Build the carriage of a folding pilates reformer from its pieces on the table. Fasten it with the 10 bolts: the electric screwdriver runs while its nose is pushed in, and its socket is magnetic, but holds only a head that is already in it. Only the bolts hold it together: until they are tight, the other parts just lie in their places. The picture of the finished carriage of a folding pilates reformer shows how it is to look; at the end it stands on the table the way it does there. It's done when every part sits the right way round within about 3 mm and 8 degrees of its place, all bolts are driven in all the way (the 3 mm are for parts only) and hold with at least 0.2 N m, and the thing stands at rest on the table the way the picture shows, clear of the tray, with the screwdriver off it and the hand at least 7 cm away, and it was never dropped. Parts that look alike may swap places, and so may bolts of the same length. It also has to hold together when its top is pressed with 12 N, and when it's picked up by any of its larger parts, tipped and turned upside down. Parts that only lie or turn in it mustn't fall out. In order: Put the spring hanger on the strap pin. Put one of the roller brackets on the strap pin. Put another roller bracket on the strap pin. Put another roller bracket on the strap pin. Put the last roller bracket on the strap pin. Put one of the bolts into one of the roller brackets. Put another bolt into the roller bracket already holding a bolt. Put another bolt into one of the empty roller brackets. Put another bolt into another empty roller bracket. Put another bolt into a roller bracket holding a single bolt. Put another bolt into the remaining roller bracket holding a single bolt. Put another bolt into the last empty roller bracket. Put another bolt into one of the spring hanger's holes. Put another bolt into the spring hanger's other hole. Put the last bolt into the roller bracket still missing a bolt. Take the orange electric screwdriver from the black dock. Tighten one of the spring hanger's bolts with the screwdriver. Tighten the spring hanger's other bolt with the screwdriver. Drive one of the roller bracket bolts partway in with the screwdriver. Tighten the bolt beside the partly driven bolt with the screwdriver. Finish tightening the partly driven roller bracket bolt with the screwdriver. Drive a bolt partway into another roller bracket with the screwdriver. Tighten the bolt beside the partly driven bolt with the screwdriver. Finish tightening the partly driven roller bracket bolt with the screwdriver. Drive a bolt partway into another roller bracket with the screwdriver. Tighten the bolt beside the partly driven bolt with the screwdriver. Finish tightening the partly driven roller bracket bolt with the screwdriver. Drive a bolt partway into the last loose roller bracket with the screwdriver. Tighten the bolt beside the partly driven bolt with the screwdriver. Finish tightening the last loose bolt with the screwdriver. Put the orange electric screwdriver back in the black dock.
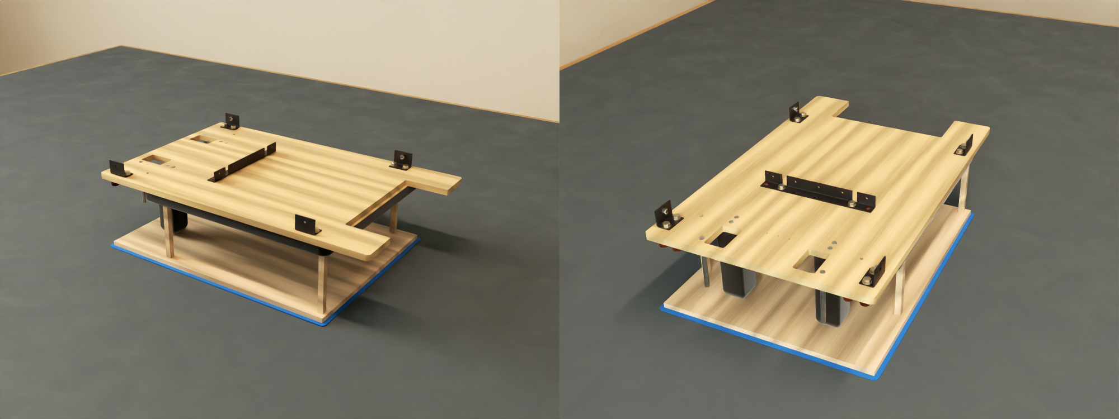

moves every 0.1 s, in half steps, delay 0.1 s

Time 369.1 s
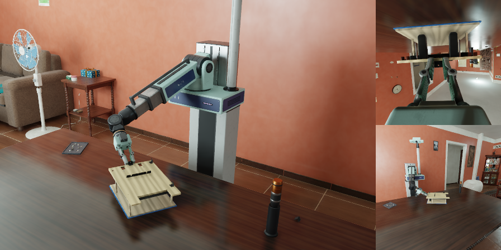C520 R437675608539547420590498543018e432639669

hold
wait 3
R500500500500500500515
R500500500500500500508
hold
hold
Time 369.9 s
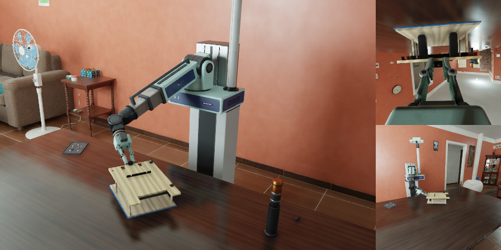C520 R437675608538547421590498543027e432638669

hold
hold
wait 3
R498500502
R497496506
R493492513
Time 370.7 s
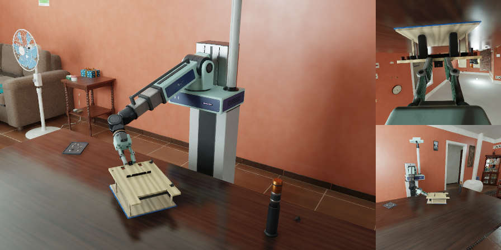C520 R437675608538547421590498543026e432638669

R490486520
R487482526
R489482526
R490484522
R493490517
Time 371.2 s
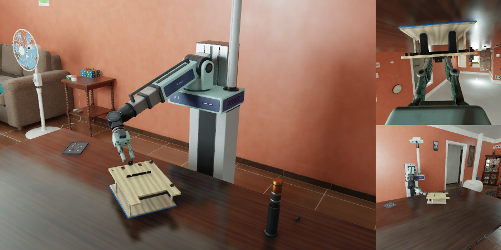C520 R435672613538547421590498543026e430636673

hold
hold
R500498500
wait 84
R500498500502502498500
R500496500505504493500
